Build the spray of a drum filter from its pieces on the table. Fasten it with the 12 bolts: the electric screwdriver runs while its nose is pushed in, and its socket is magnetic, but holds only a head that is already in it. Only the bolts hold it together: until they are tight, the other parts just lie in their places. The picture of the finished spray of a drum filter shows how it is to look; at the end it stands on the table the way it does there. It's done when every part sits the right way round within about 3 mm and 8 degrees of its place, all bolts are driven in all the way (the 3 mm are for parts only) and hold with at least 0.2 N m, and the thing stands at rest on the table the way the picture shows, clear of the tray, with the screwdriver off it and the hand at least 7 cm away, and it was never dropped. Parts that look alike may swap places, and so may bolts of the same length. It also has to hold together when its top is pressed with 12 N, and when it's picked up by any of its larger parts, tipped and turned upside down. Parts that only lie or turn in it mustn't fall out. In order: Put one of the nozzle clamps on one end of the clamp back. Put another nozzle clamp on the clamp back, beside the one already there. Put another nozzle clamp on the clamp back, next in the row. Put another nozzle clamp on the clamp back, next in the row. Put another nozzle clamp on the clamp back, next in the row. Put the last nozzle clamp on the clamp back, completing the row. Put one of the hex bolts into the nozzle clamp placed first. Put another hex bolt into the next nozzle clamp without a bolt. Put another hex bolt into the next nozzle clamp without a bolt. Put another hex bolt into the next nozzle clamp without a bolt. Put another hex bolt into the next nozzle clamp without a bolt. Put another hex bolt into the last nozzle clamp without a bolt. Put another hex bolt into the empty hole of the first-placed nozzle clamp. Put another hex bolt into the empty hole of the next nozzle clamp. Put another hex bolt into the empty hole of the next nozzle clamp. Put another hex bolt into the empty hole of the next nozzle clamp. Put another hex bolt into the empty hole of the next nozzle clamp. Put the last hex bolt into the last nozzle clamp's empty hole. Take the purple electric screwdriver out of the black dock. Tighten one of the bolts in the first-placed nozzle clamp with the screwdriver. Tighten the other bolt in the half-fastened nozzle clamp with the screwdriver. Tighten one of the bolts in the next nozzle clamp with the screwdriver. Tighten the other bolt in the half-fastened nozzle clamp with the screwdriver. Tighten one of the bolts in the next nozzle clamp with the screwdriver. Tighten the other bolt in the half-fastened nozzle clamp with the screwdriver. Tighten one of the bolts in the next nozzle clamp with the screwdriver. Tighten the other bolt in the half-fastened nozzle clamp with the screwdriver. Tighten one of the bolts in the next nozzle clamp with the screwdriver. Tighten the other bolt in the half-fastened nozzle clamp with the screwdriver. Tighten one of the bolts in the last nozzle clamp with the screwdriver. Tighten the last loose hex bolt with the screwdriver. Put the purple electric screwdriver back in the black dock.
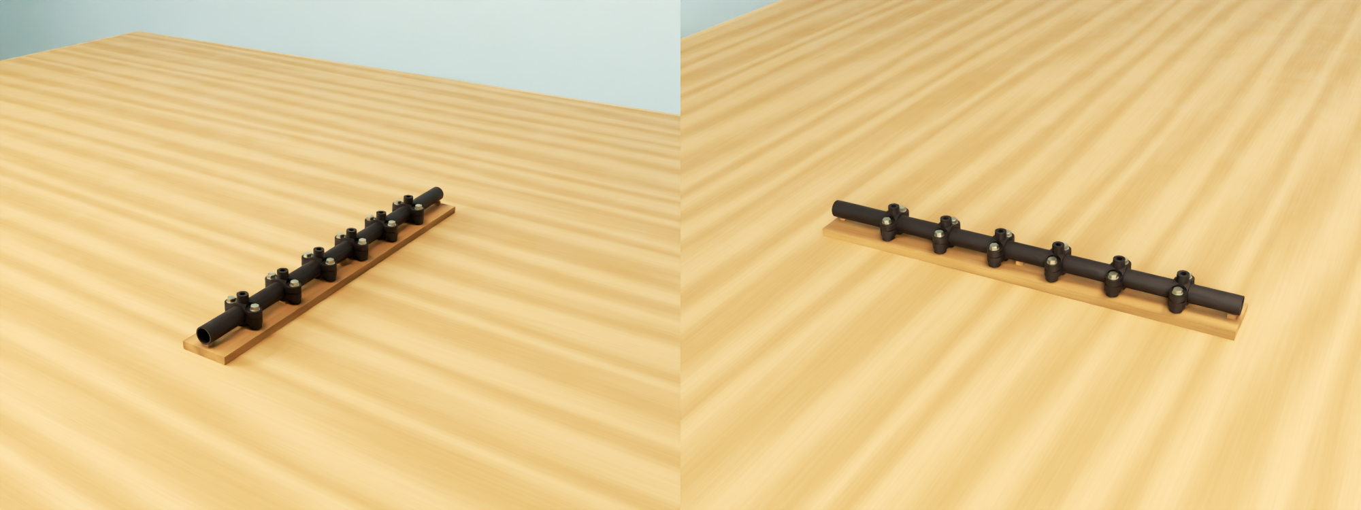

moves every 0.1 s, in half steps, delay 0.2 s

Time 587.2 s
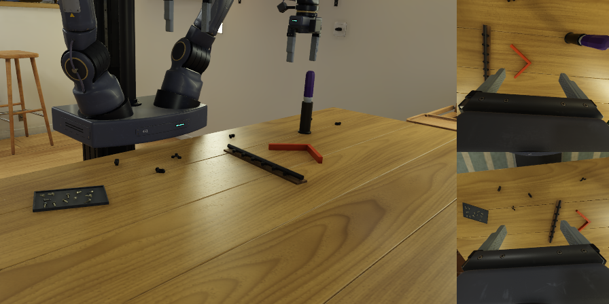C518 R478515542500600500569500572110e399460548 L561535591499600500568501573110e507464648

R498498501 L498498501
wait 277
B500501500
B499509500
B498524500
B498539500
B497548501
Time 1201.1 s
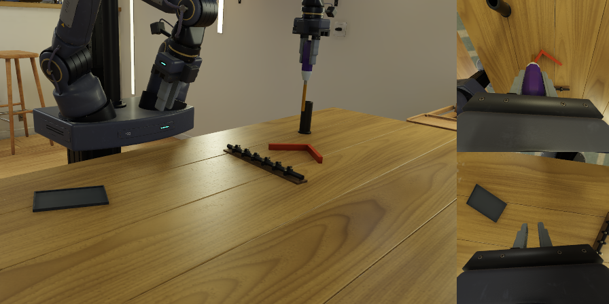C518 R471557496468592522557501582020e428478522 L562536582500600499558500418031e494466617

R536518510509534508500 L476504402498498501500
R536516510508534507500 L475506403
R539518510509534505500 L475506403
R539518508509536505500 L475506403499498498500
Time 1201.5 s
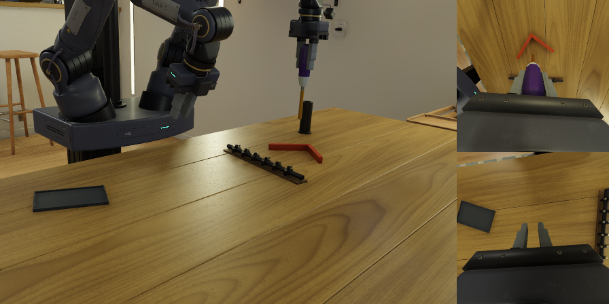C518 R480562498469588535576501564020e436486519 L557538560499600499559500419031e494471605

R537518509509536505500 L475510403
R537516512511534504500 L472512403500498500500e503552429
R537516512510534503500 L473514407
R539518510510534503500 L475516410
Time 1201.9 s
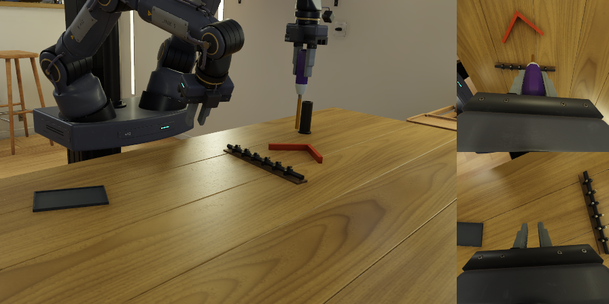C518 R489566500477584549591501541020e441495515 L552540538499600499560500420031e495480590

R540520512511536501500 L480522422
R539520510511536501500 L486530440
R537518512511536501500 L492532463
R539518510510534500500 L495528484
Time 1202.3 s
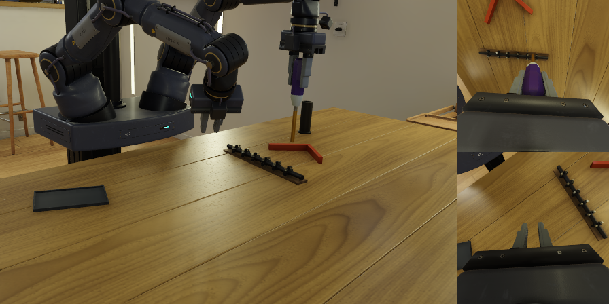C518 R497570502490579560599501516020e443502512 L547545519499600500560501420031e497494578

R540518512512534499500 L496526498
R540518512512534499500 L497524502
R537516512510536497500 L498518501
R538516513510536497500 L497514502500498500500
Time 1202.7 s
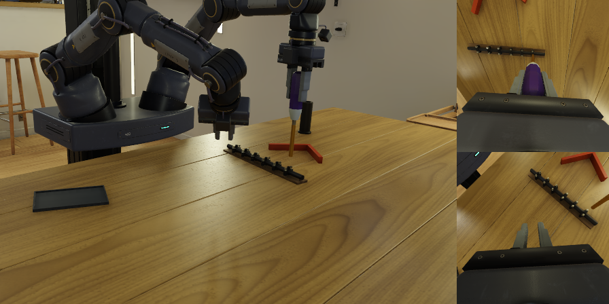C518 R506575504506573568599501490020e443506509 L546553516499600500560500420031e497496577

R538516513510534497500 L497506502
R539516510509534495500e499500498
R540516509511536494500
R537516509509536493500
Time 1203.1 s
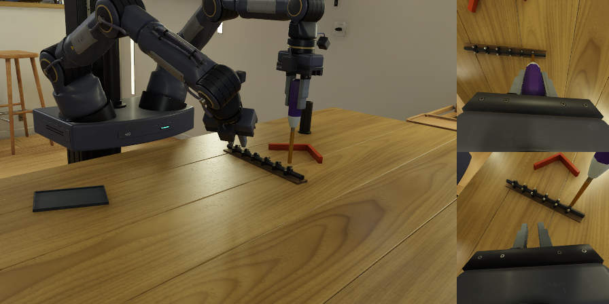C518 R515579506526567569593501464020e442505508 L546556515499600500561500421031e497496577

R537518509508536494500
R539516510508536494500
R543520512508536491500
R547522511508534491500
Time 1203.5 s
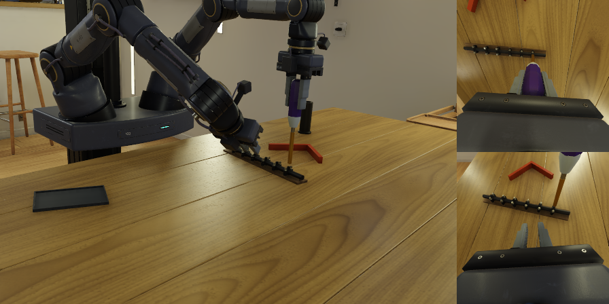C518 R524583508547561564580501440020e441504507 L546556515499600500561500421031e497495577

R553524512507530492500
R554524514503522495500
R543516512500512497500
R526508507500506497500
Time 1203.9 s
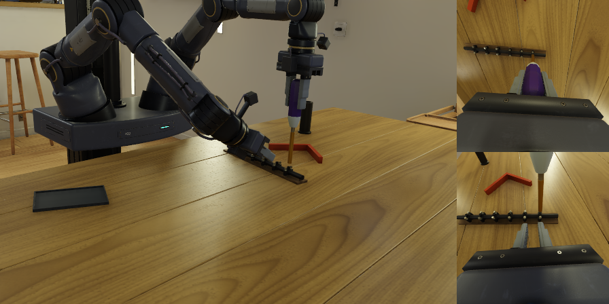C518 R535588510565554554563501423020e443508507 L546556515499600500561500421031e497496577

R512502506
R502500503500500500500
R498498501
hold
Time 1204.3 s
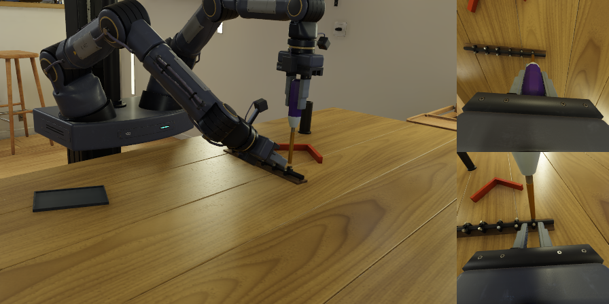C518 R541590512568553551560501420020e445510508 L546556515499600500561500421031e497495577

hold
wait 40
R500502503
R501508504
R505516506
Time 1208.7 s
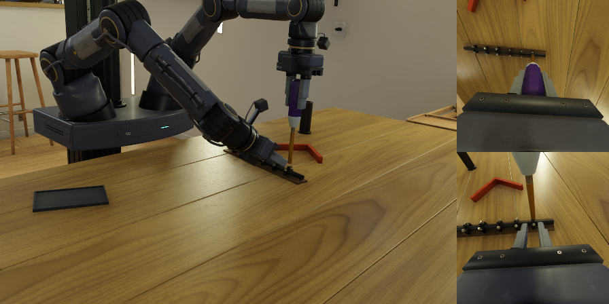C518 R541590512567553551560501420020e445511508 L546556515499600500561500421031e497495577

R509524508
R511524511
R511514511
R510508513
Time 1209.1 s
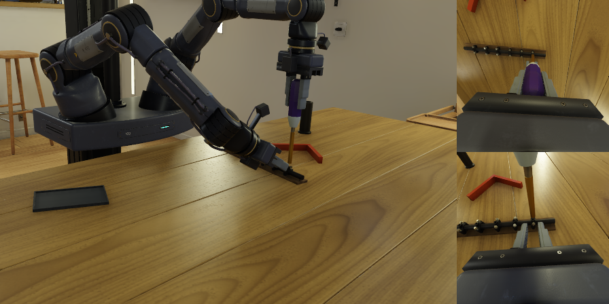C518 R542595513567553551560501420020e447515508 L546556515499600500561500421031e497495577

R507506509
R505504506
hold
hold
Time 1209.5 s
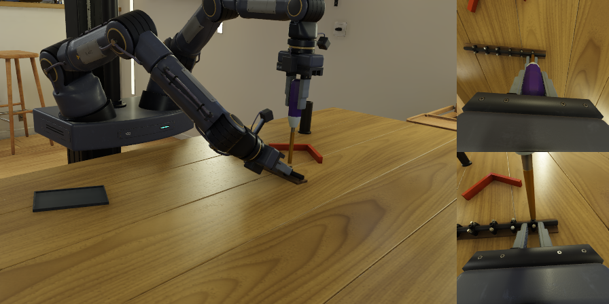C518 R545597515567553551560501420020e449517509 L546556515499600500561500421031e497495577

R497498500500500500488
hold
R498498501
hold
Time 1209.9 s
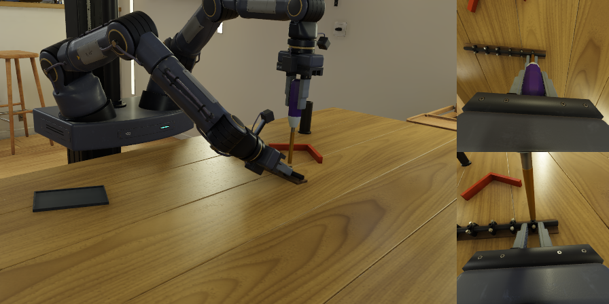C518 R545597515567553551560501420020e449517509 L546556515499600500561500421031e497495577

hold
hold
hold
R498502501
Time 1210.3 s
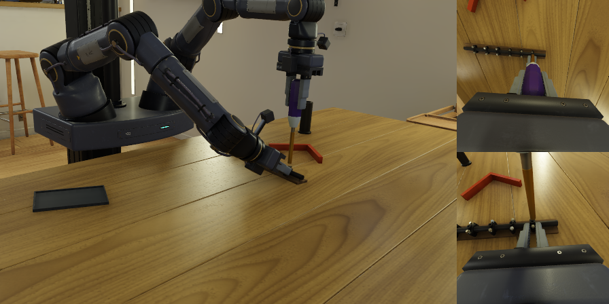C518 R545597515567553551560501420011e449517509 L546556515499600500561500421031e497495577

hold
R498504501
hold
hold
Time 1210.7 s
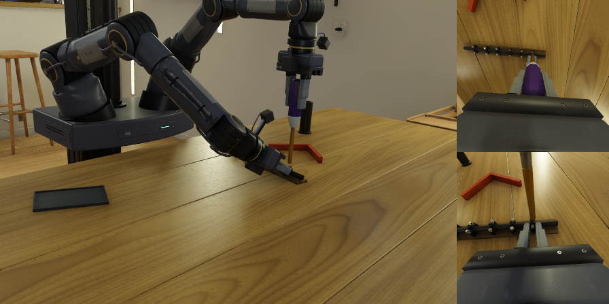C518 R545597515567553552560501420011e449517509 L546555515499600500561500421031e497495577

hold
hold
hold
hold
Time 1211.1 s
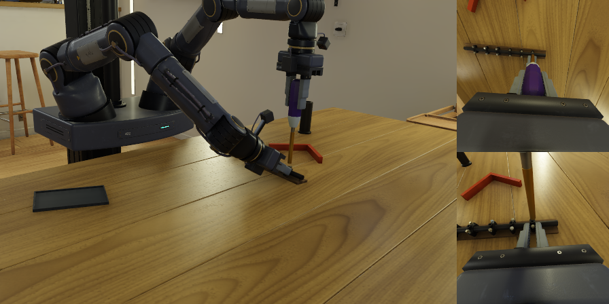C518 R545597515567553552560501420011e449517508 L546556515499600500561500421031e497496577

hold
hold
hold
hold
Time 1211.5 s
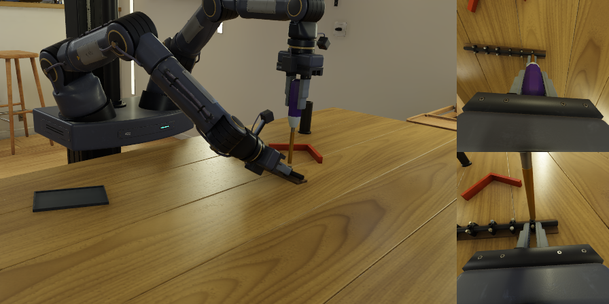C518 R545597515567553552560501420011e449517508 L546556515499600500561500421031e497496577

hold
hold
hold
hold
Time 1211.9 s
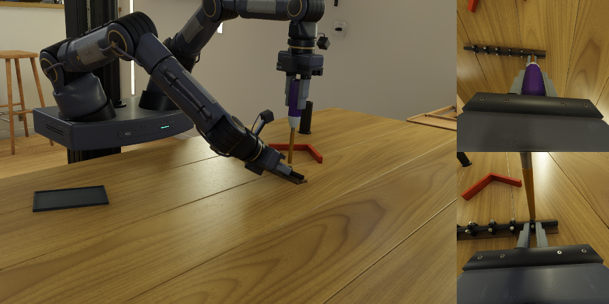C518 R545597515567553552560501420011e449517508 L546556515499600500561500421031e497496577

hold
hold
hold
hold
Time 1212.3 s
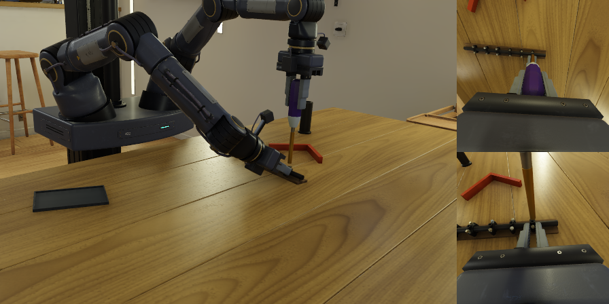C518 R545597515567553552560501420011e449517508 L546556515499600500561500421031e497496577

hold
hold
hold
hold
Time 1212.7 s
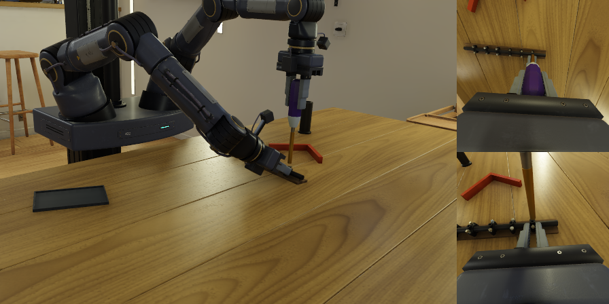C518 R545597515567553552560501420011e449517508 L546556515499600500561500421031e497496577

hold
hold
hold
hold
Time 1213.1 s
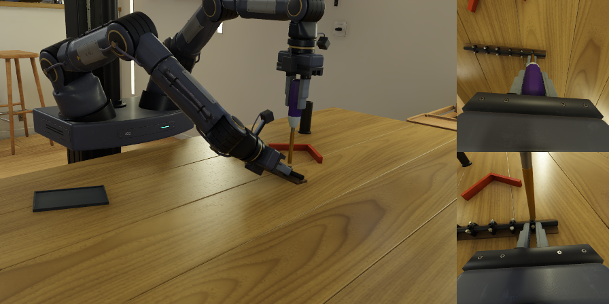C518 R545597515567553552560501420011e449517508 L546556515499600500561500421031e497496577

hold
hold
hold
hold
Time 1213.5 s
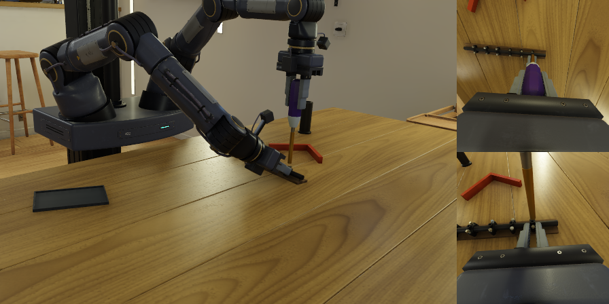C518 R545597515567553552560501420011e449517508 L546556515499600500561500421031e497496577

hold
hold
hold
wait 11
L501498507
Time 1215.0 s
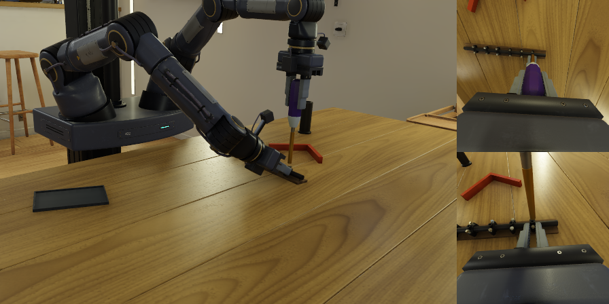C518 R545597515567553552560501420011e449517508 L546556515499600500561500421031e497496577

L503500510
L503502510
L503506510
L501506507
L501504504
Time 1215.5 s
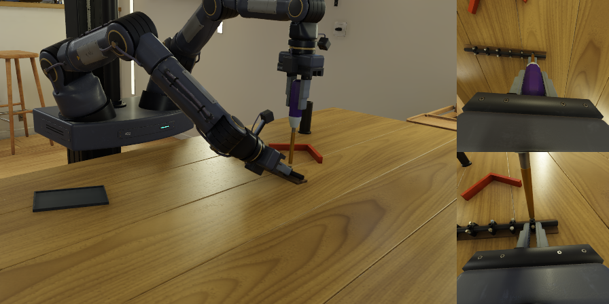C518 R545597515567553552560501420011e449517508 L547557517499600500561500421031e497494578

hold
hold
hold
hold
